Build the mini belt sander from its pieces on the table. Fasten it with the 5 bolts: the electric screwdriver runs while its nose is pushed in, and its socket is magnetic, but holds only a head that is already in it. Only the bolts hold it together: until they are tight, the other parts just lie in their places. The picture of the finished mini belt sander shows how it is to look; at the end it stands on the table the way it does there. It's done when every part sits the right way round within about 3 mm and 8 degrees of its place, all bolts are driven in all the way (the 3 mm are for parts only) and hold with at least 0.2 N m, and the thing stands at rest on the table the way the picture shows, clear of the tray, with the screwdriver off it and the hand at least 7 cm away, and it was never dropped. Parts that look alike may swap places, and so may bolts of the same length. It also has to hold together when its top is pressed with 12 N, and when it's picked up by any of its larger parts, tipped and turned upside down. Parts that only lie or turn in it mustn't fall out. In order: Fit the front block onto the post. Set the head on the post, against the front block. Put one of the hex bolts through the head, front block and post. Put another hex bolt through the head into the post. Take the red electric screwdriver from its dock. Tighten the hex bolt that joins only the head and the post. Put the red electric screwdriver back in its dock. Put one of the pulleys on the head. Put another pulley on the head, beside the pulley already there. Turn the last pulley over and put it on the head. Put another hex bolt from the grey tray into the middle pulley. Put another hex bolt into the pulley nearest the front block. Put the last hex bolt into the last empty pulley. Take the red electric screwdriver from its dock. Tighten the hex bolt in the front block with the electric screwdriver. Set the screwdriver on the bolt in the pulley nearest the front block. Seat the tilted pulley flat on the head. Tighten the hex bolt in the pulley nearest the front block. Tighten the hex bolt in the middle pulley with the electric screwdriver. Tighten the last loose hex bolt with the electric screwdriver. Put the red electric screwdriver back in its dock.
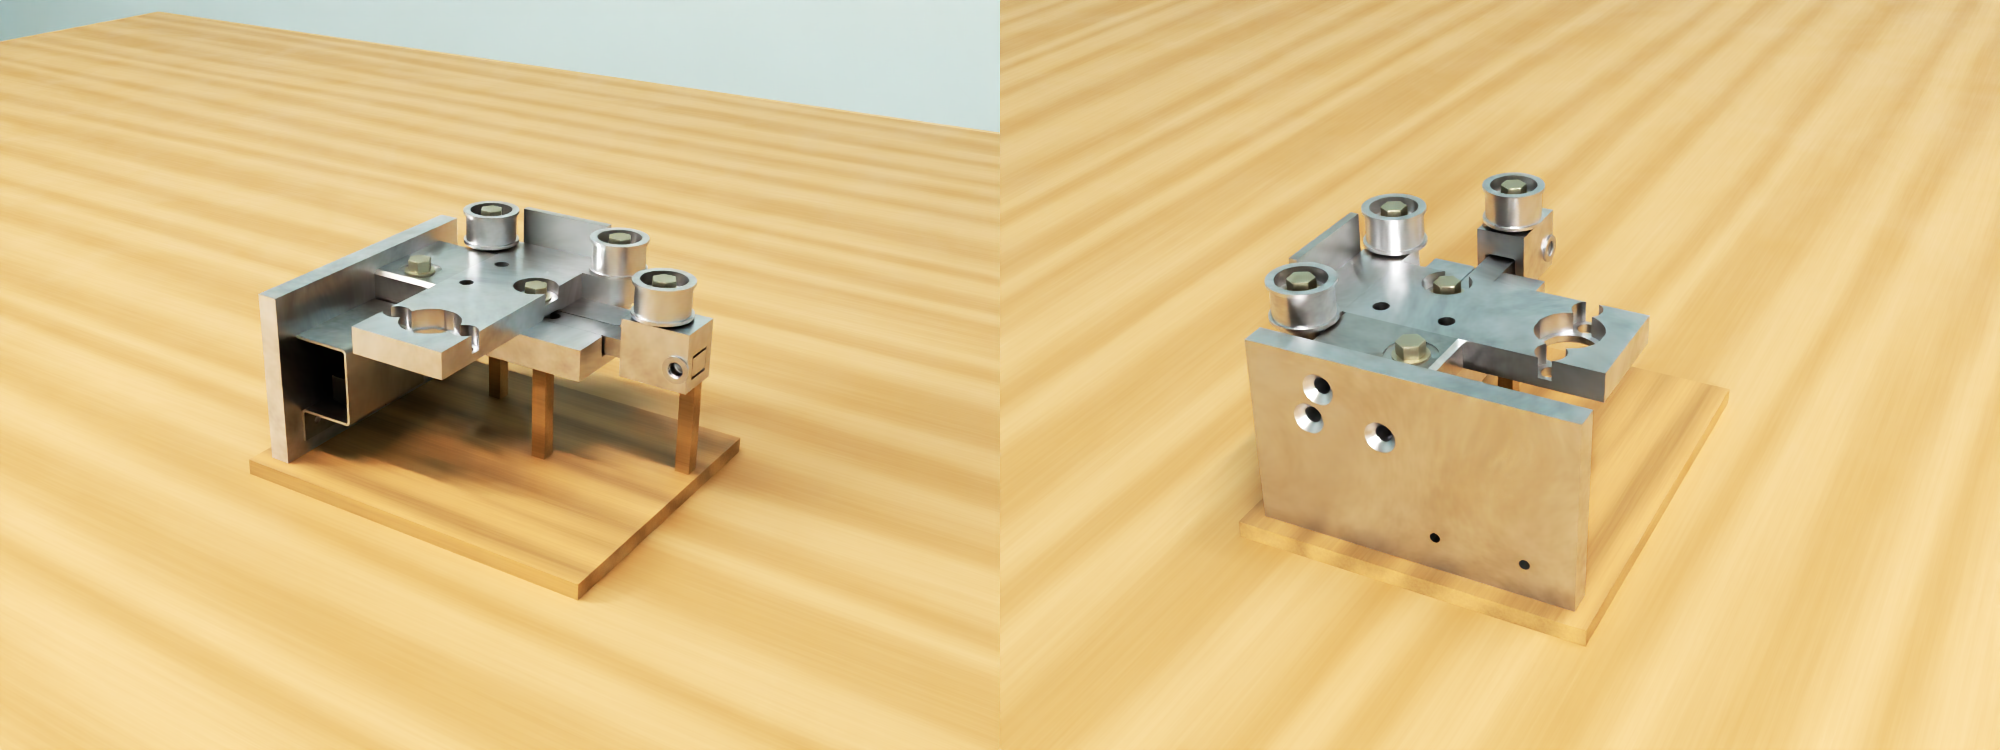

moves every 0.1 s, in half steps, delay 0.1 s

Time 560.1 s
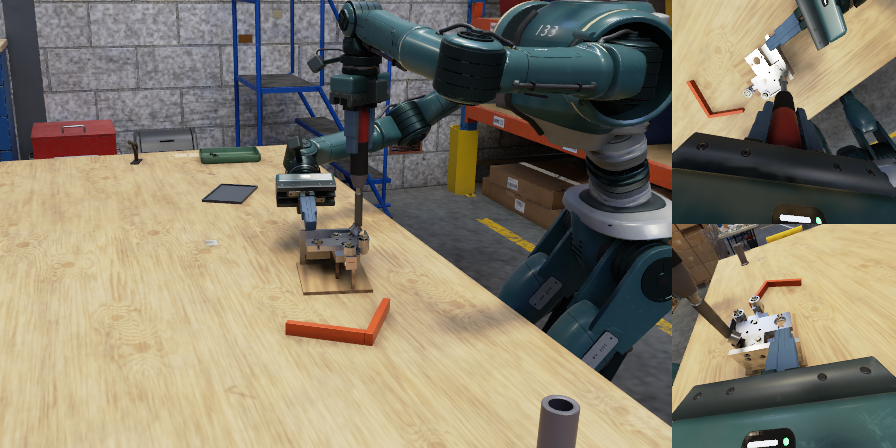C518 R492603574514536408401501485000e543576672 L512569573498600499562502579031e545527508

L499506496
L498506494
L496506495
L496506498
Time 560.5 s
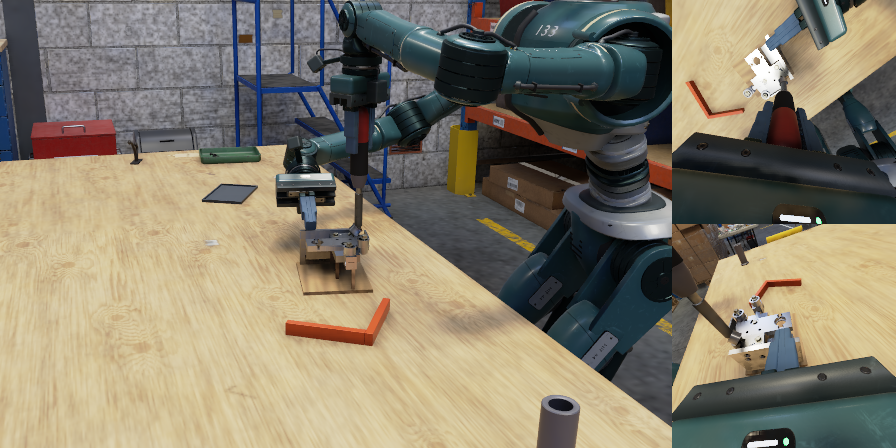C518 R492603574514536408401501485000e543576672 L512569573499600500562501579031e546527507

L496506501
L497506502
hold
L500506500
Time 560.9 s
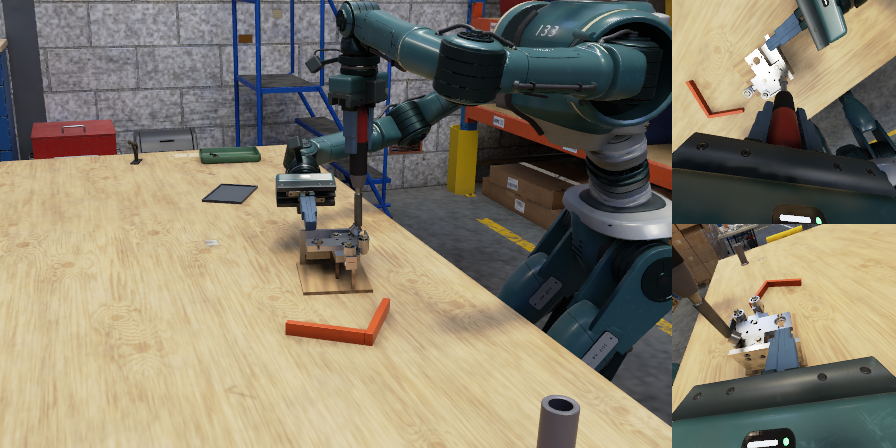C518 R492603574514536408401501485000e543576672 L512569573499600499562501579031e545527508

L502502499
L502500499
L500500500
hold
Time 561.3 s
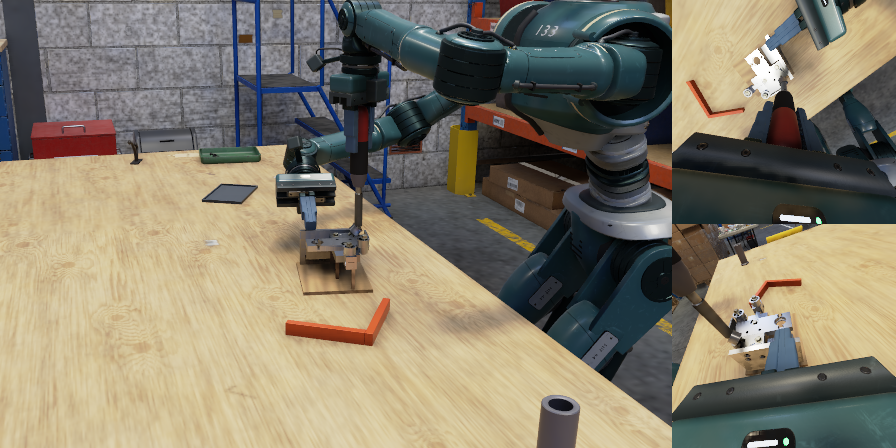C518 R492603574514536408401501485000e543576672 L512569573499600499562502579031e545527508

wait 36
L500504500
L498508501
hold
L501508502
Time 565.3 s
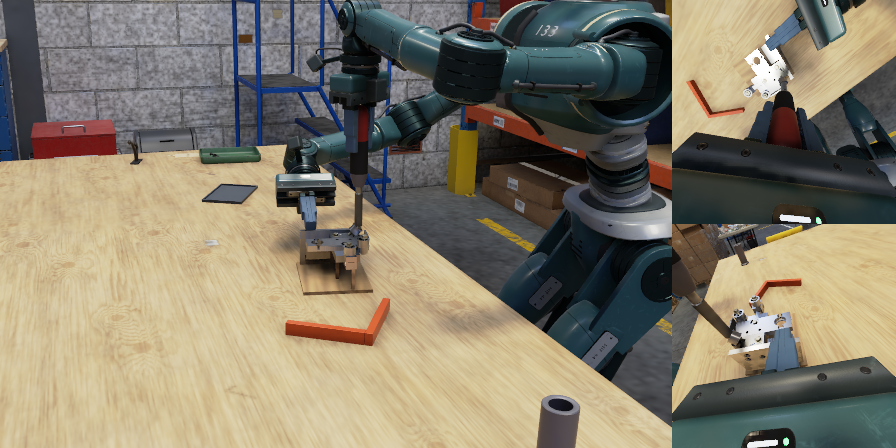C518 R492603574514536408401501485000e543576672 L512569573499600499562502579031e545527508

L503506500
L504506499
L503506498
L502506496
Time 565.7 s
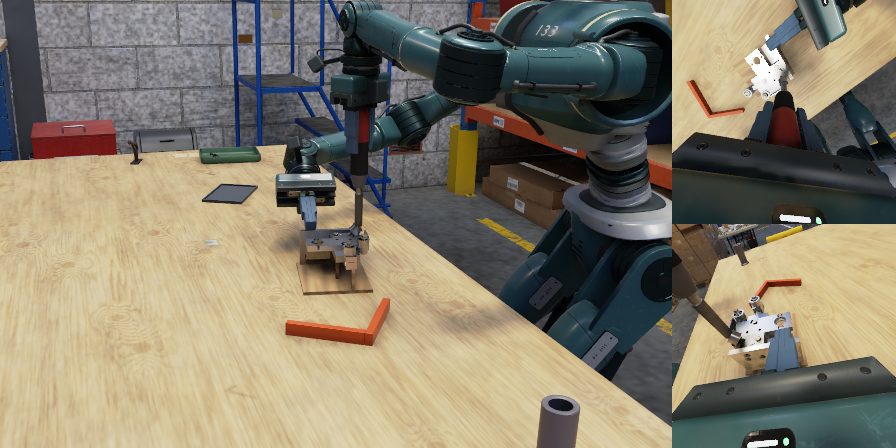C518 R492603574514536408401501485000e543576672 L512569573498600499562502579031e545527507

L499506496
L496506495
L495506496
L494506499
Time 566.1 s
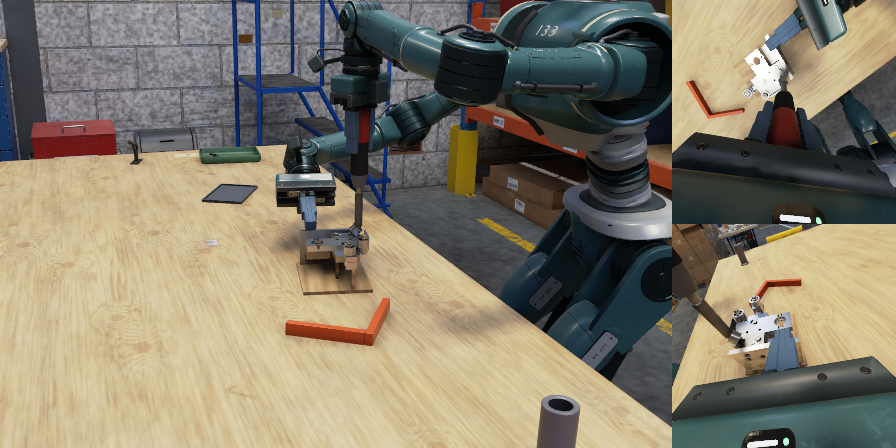C518 R492603574514536408401501485000e543576672 L512569573499600500562501579031e546527507

L496506501
L497506502
L498506501
L502506499
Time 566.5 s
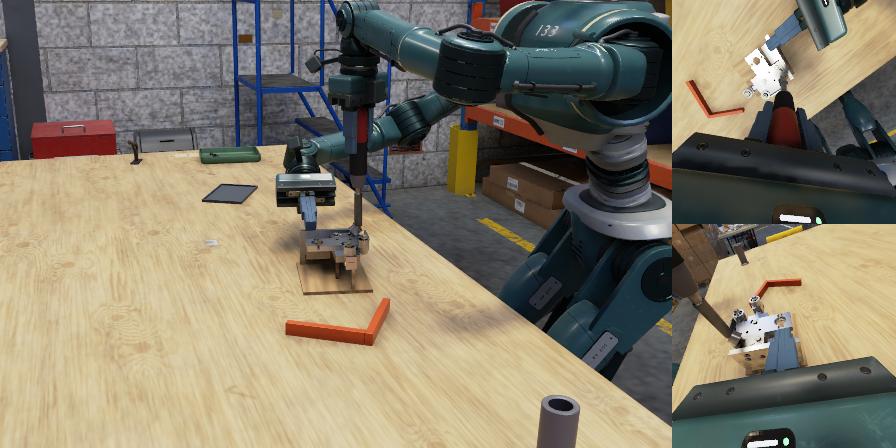C518 R492603574514536408401501485000e543576672 L512570573500600499562501579031e545527508

L500504497
L500500497
hold
hold
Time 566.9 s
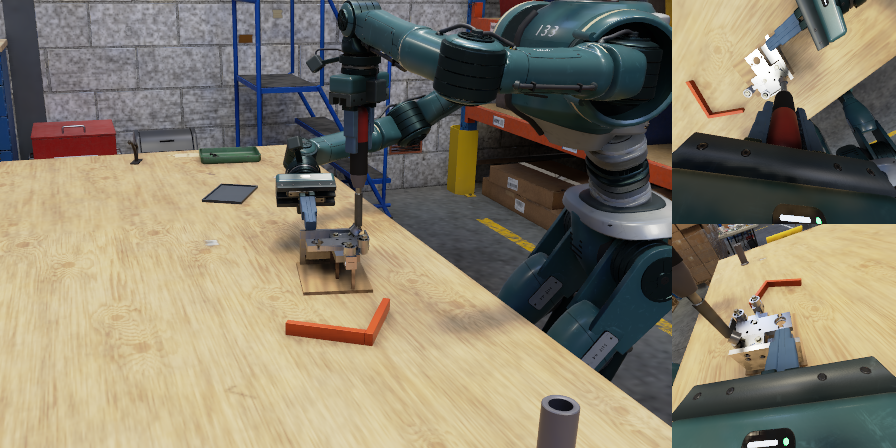C518 R492603574514536408401501485000e543576672 L512569573499600499562501579031e545527507

L499502498
hold
hold
hold
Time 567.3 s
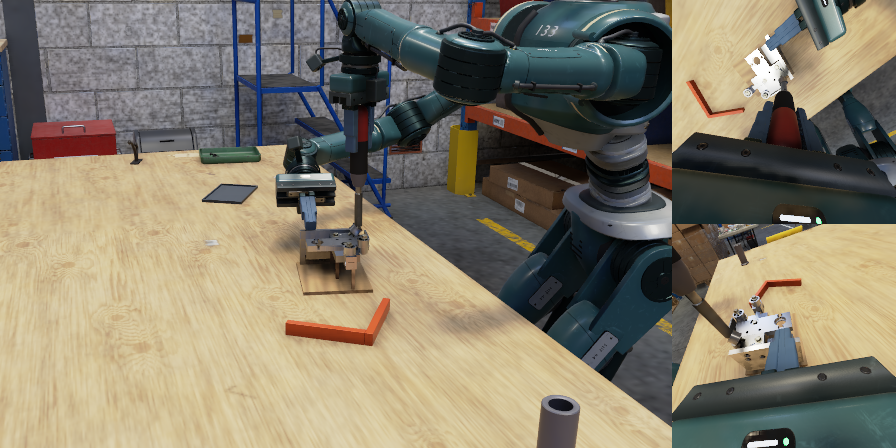C518 R492603574514536408401501485000e543576672 L512569573499600499562501579031e545527507

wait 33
L500506500
L498510501
L500510503
hold
L503506500
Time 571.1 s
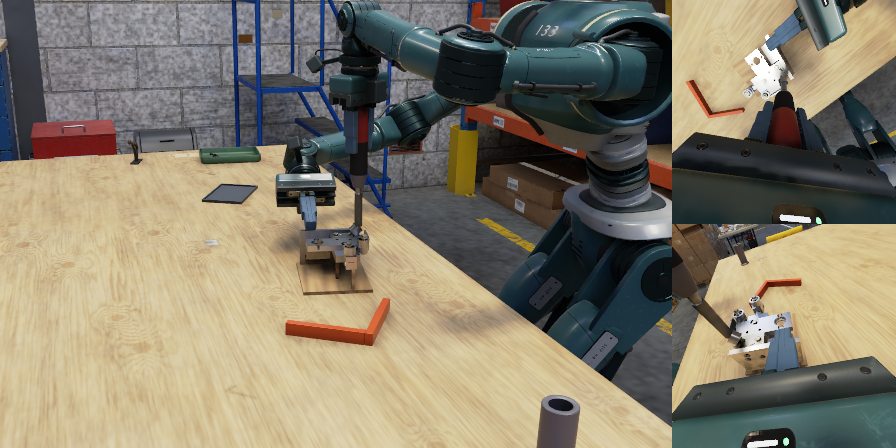C518 R492603574514536408401501485000e543576672 L512570573499600499562502579031e545527508

hold
L502506496
L501506494
L498506494
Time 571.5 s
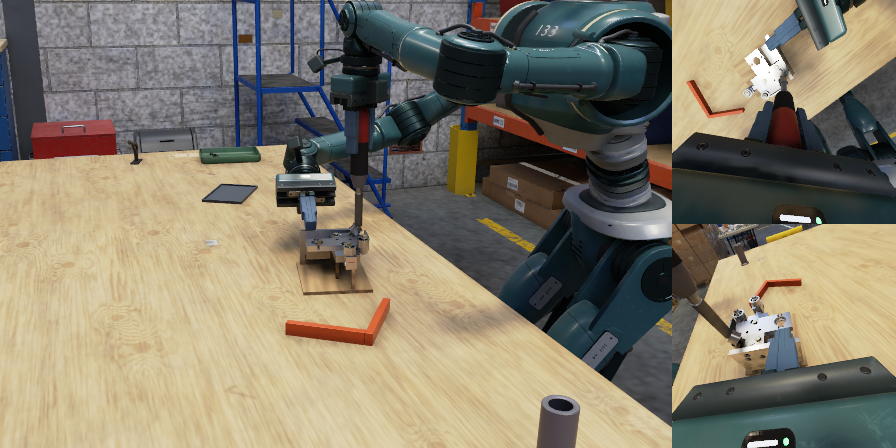C518 R492603574514536408401501485000e543576672 L512569573498600499562502579031e546527507

L496506495
L496506498
L496506501
L497506502
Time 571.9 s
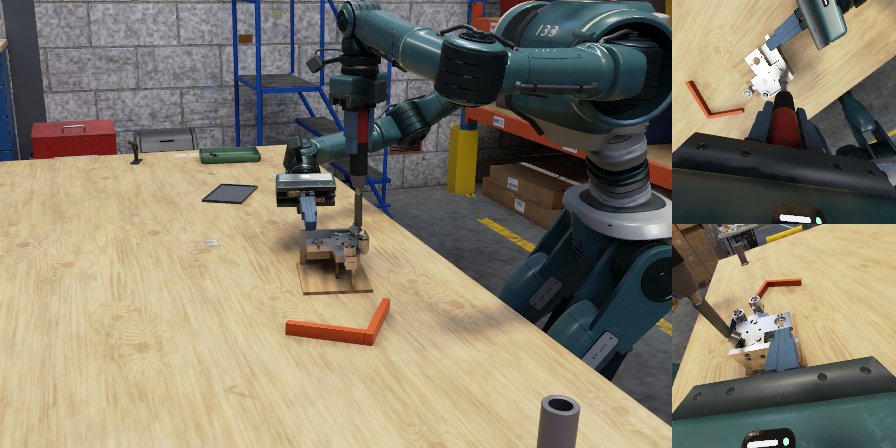C518 R492603574514536408401501485000e543576672 L512569573499600500562501579031e545527507

hold
L500506500
L502506499
L500504497
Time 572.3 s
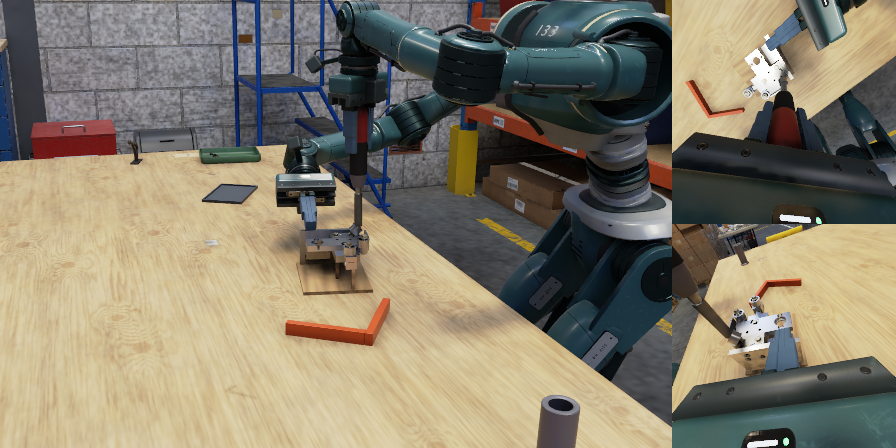C518 R492603574514536408401501485000e543576672 L512569573499600499562501579031e545527508

L500502497
hold
hold
hold
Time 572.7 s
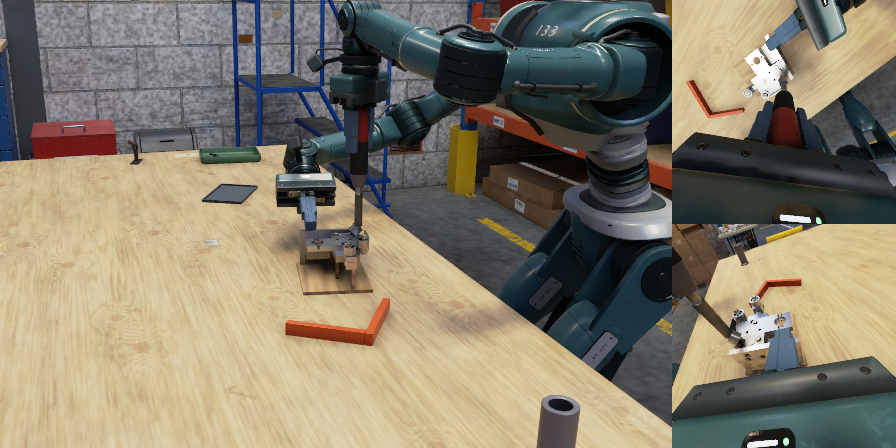C518 R492603574514536408401501485000e543576672 L512569573499600499562501579031e545527507

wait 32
L499502498
L500502497
hold
hold
L500504497
L502504496
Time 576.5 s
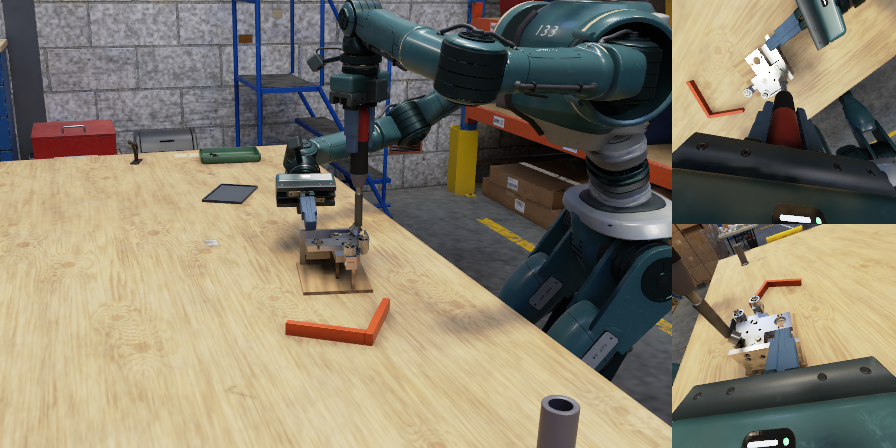C518 R492603574514536408401501485000e543576672 L512569573499600500562501579031e546527507

hold
L502502496
hold
hold
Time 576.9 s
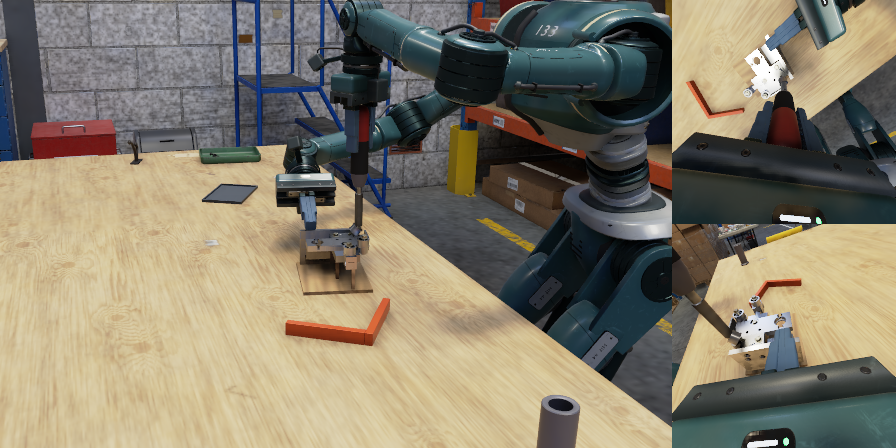C518 R492603574514536408401501485000e543576672 L512569573498600500562501579031e546527507

hold
hold
Le498510504
Re502498499
hold
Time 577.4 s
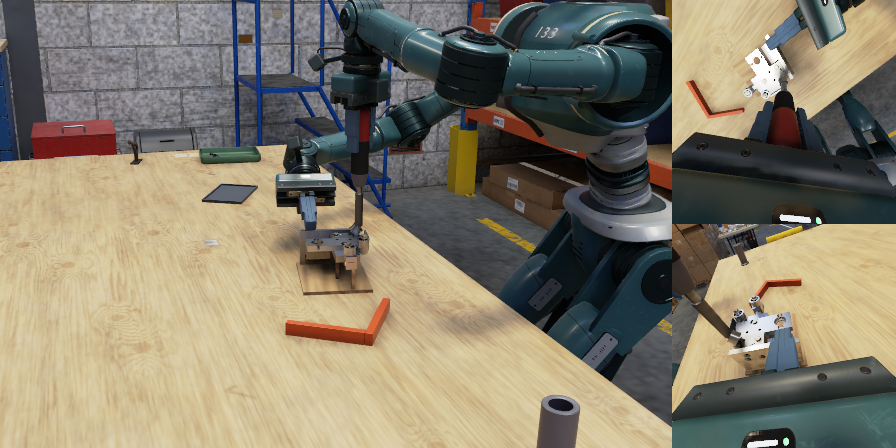C518 R492603574514536408401501485000e543577672 L512569573498600500562501579031e546528507

hold
hold
hold
hold
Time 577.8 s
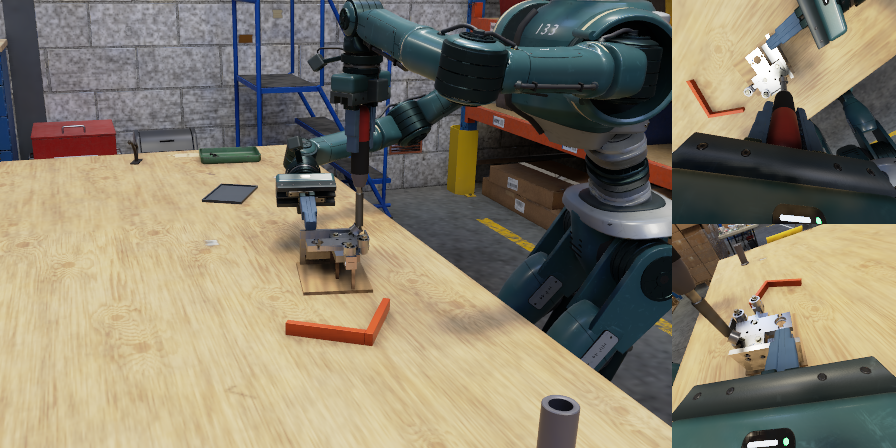C518 R492603574514536408401501485000e543576672 L513569572499600499562501579031e546527507

hold
L500502500
hold
hold
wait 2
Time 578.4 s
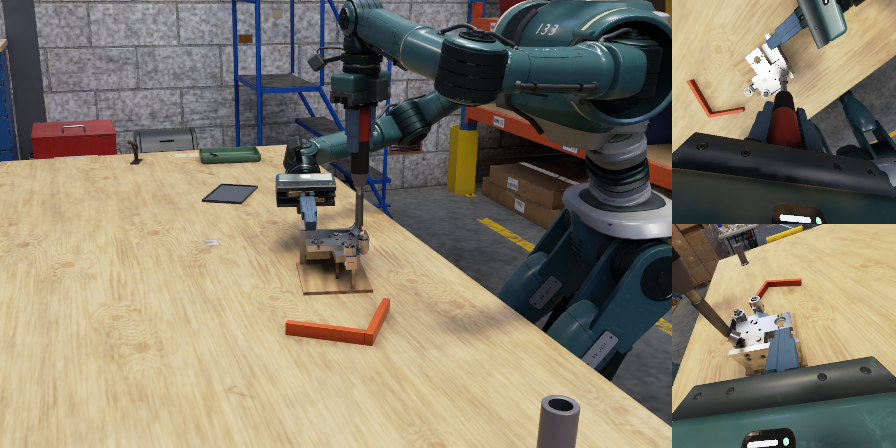C518 R492603574514536408401501485000e543576672 L513569573499600499562501579031e546527507

hold
hold
hold
Le498520504
Re501500502
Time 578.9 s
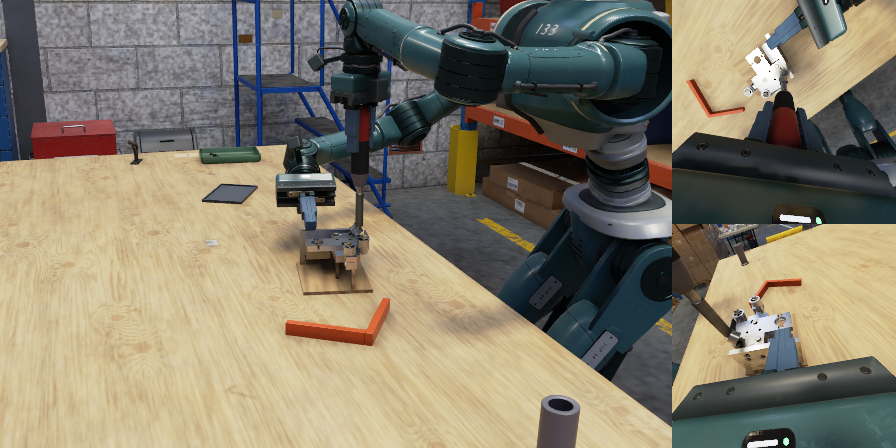C518 R492603574514536408401500485000e543576672 L513569573499600499562501579031e546528507

L500502500
hold
L498500501
L496500501
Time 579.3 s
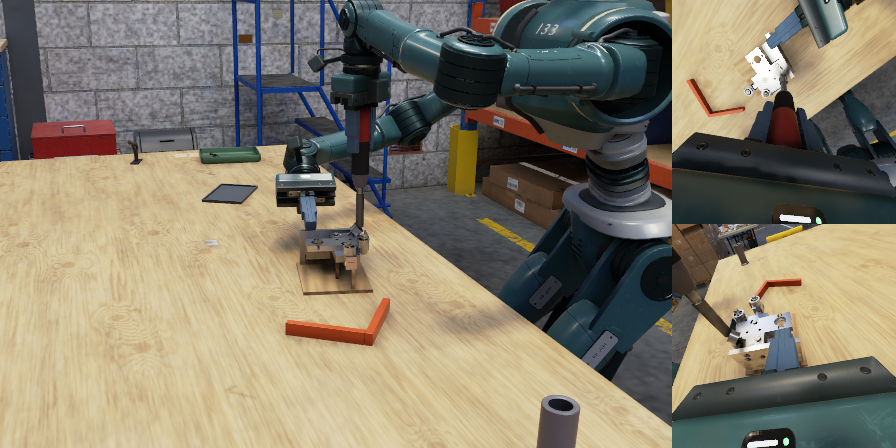C518 R492603574514536408401501485000e543576672 L513569573499600499562502579031e545528507

L496502501
L496502501
L496502501
hold
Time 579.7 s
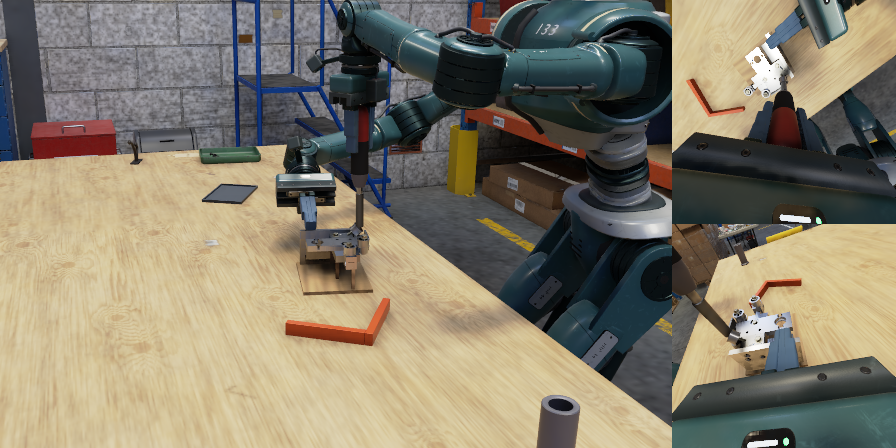C518 R492603574514536408401501485000e543576672 L512569573500600499562501579031e545528508

L494502502
hold
hold
hold
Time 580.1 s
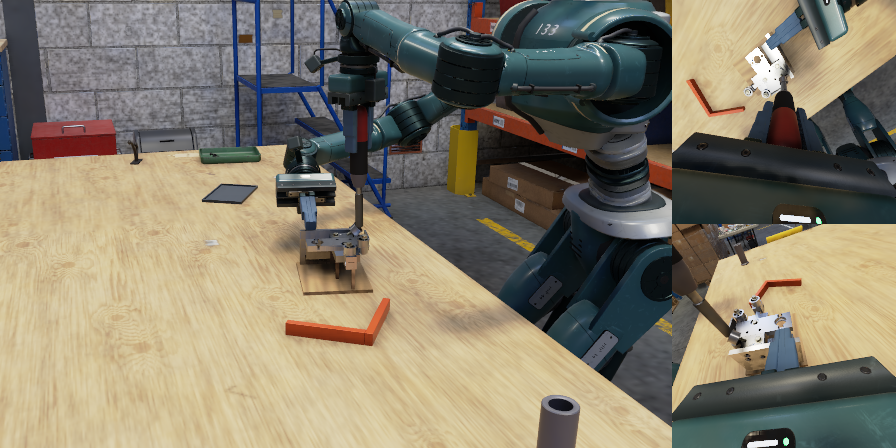C518 R492603574514536408401501485000e543576672 L512569573500600498562501579031e545528508

hold
hold
Le500518500
Re501500502
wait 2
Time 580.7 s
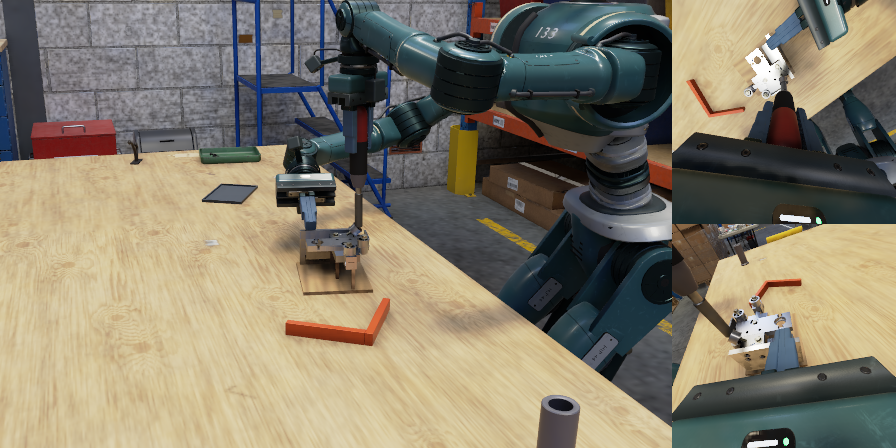C518 R492603574514536408401501485000e543576672 L512569573499600499562501579031e545529508

hold
L501504502
L501502502
L502502503
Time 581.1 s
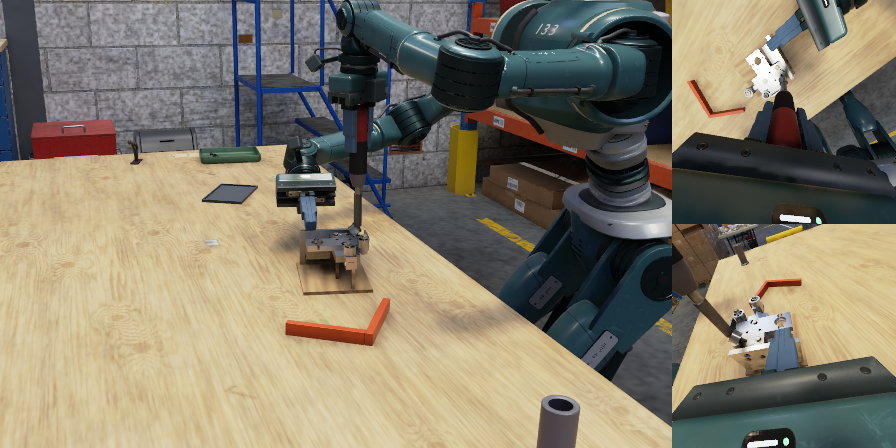C518 R492603574514536408401501485000e543576672 L512569573499600499562502579031e545529508

hold
hold
L501502502
hold
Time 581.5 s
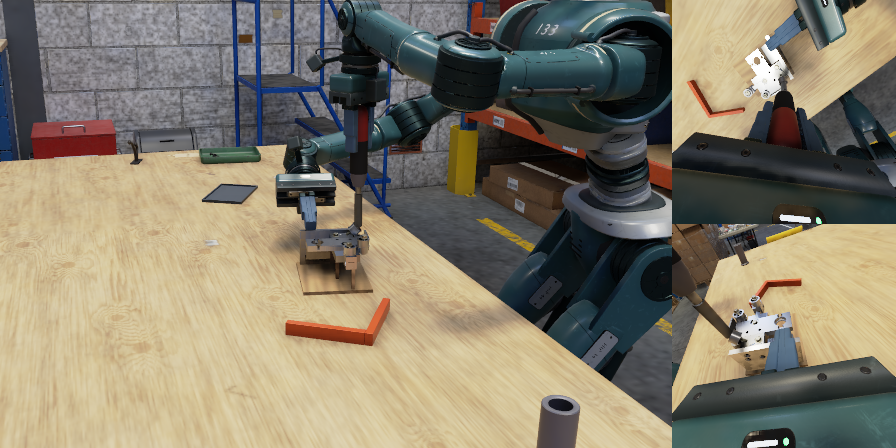C518 R492603574514536408401501485000e543576672 L512569573499600499562502579031e545529508

hold
L500502503
hold
Le498516501
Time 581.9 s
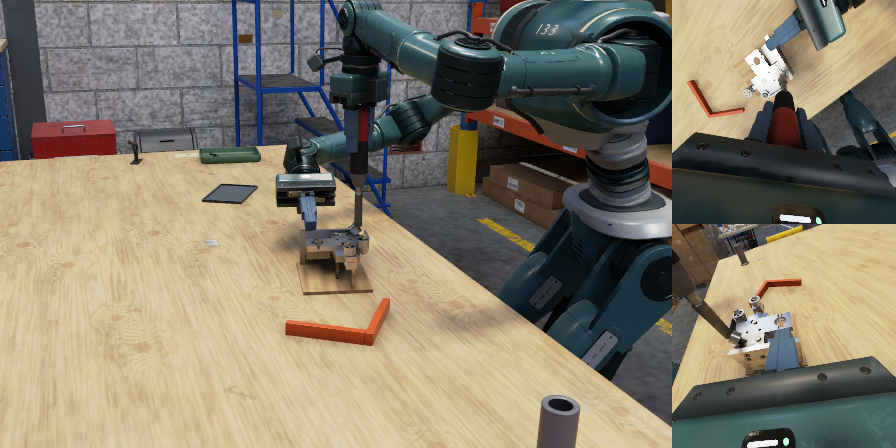C518 R492603574514536408401501485000e543576672 L512569574499600498562502579031e545529509

L500502500
hold
hold
L500508497
L499510496
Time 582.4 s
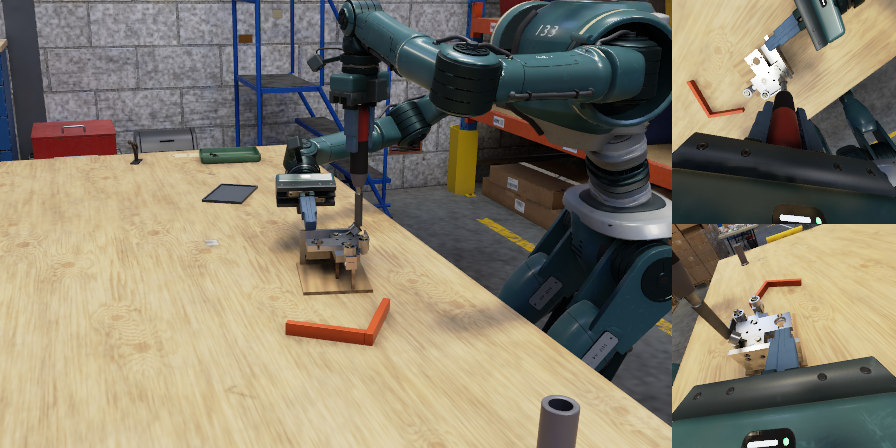C518 R492603574514536408401501485000e543576672 L512569574499600498562502579031e544531509

L499512496
L499510496
L499512496
hold
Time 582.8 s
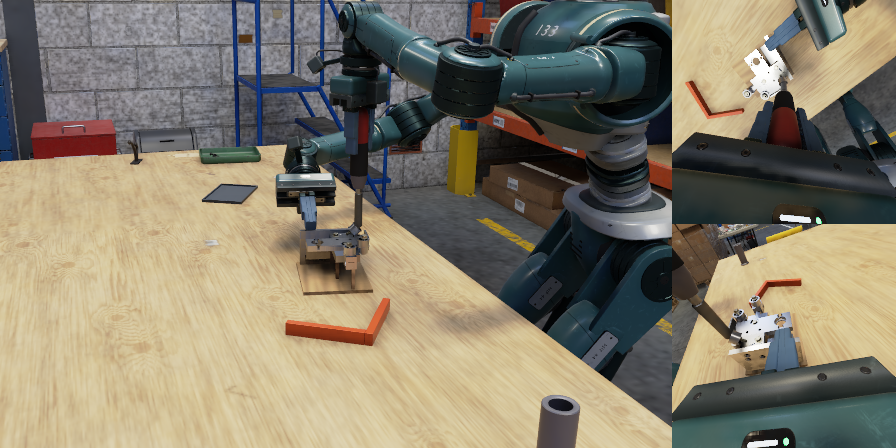C518 R492603574514536408401501485000e543576672 L512570573499600500562501579031e545532508

L499512498
L499514498
hold
hold
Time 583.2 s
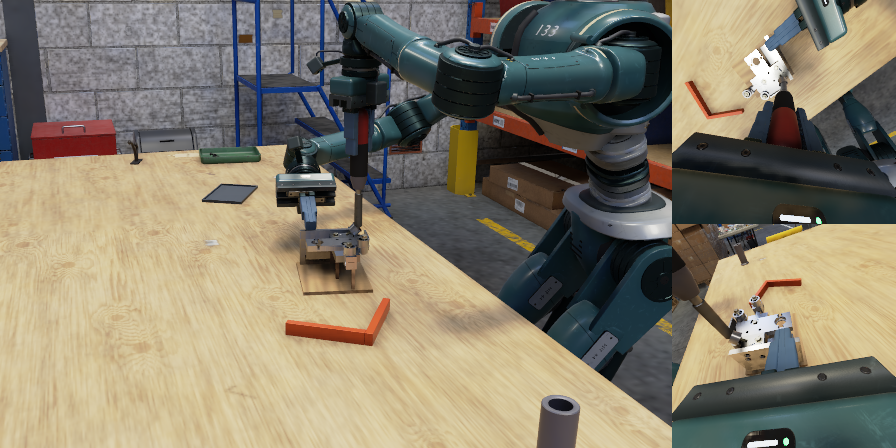C518 R492603574514536408401500485000e543576672 L512570573499600499562501579031e545532508

hold
hold
L499516498
hold
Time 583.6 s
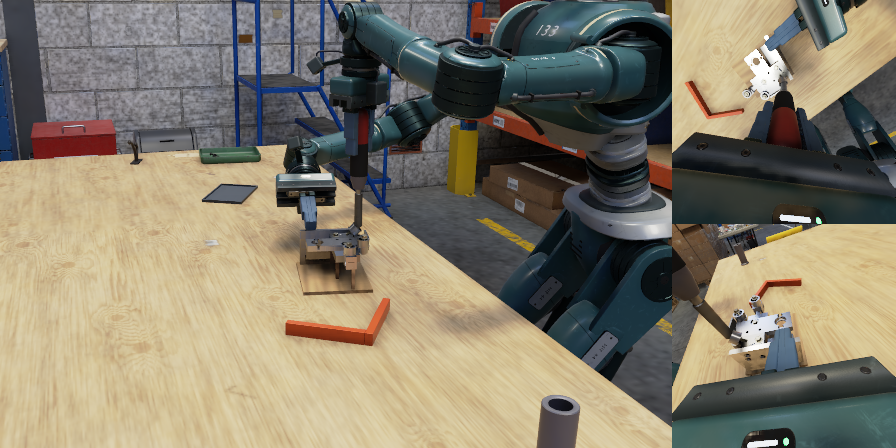C518 R492603574514536408401500485000e543576672 L512570573499600499562501579031e545532508

hold
L500514497
hold
hold
hold
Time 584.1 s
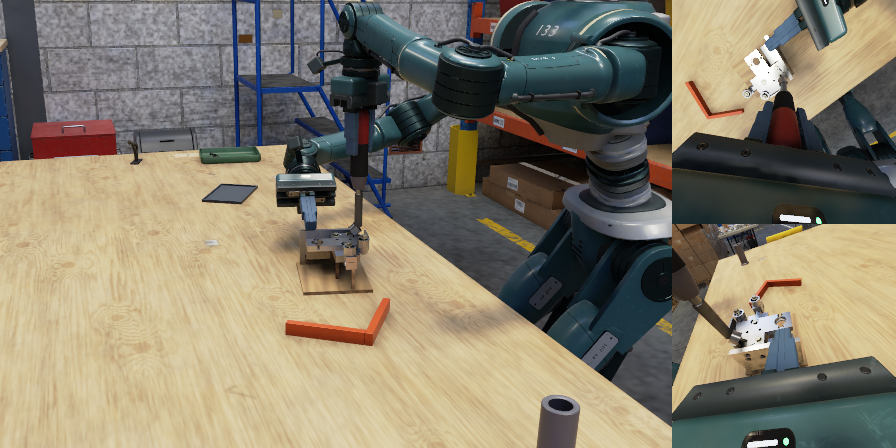C518 R492603574514536408401500485000e543576672 L512570573498600499562502579031e545532508

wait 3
Le500518503
hold
hold
L499504498e500492500
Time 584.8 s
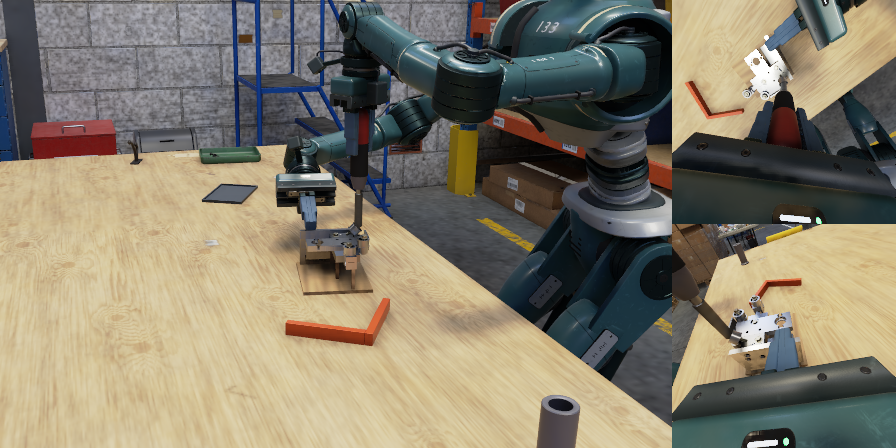C518 R492603574514536408401500485000e543575672 L512570573498600499562502579031e545533508

Re498504504 L499488498e500472500
L499484498
L500494497
L497500500
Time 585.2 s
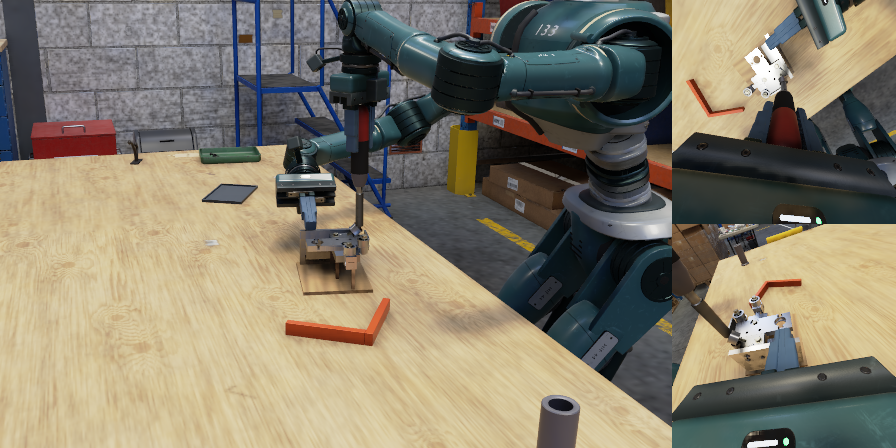C518 R492603574514536408401501485000e543576672 L512568573499600499562501579031e545530508

L499510498
L499508498
L500506500
hold
